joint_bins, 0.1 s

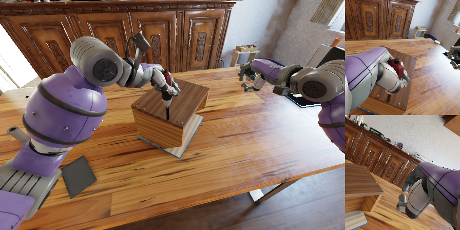R joints 29 60 13 121 50 -52 26, 538 -350 303, 52 13 -85, 85 0 52, 1, tips 18 35 107, 18 59 108, 6 43 74, -10 40 66. L joints 79 14 -39 110 49 -82 70, 505 -98 326, -15 -68 -71, -98 17 4, 0, tips 14 -42 122, 23 -46 124, 6 -48 123, -10 -44 55. Torso joints 432. Base. Head -12 44. Camera 166 -17 559, 71 -15 -69, -21 -98 0

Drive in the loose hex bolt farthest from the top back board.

128 128 128 128 128 128 128 4 128 128 128 128 128 128 128 128 128 128 128 128 130 127 129 128 129 126 129 0 128 128 128 128 128 128 128 128 128 128 128 128 128 128 128 128 128 128
